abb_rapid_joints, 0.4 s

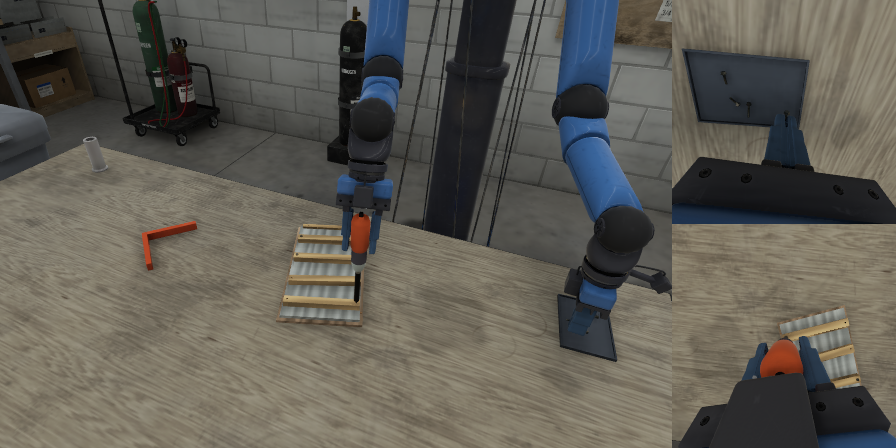R joints -17 27 74 -2 -79 0, 654 -45 176, 36 8 -93, 29 -96 3, 39. L joints 17 24 58 0 -82 -108, 545 360 43, 0 1 -100, 100 -2 0, 2. Torso joints 762. Base. Camera 1239 183 665, -74 -35 -58, -43 90 1
T_ROB_R: MoveAbsJ [-17.1,27.2,73.7,-1.6,-79.2,0.1], vmax, fine, tool0;
T_ROB_R: g_MoveTo 38.6;
T_ROB_L: MoveAbsJ [17.1,23.6,58.2,-0.2,-81.7,-108.4], vmax, fine, tool0;
T_ROB_L: g_MoveTo 1.6;
Set_torso [761.6];
Set_base [0.0,0.0,0.0];

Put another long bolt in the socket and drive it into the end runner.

T_ROB_R: MoveAbsJ [-17.1,27.1,72.9,-1.4,-78.2,0.1], vmax, fine, tool0;
T_ROB_R: g_MoveTo 1.2;
T_ROB_L: MoveAbsJ [17.1,23.8,57.8,-0.2,-81.6,-108.4], vmax, fine, tool0;
T_ROB_L: g_MoveTo 0.5;
Set_base [0.0,0.1,0.0];
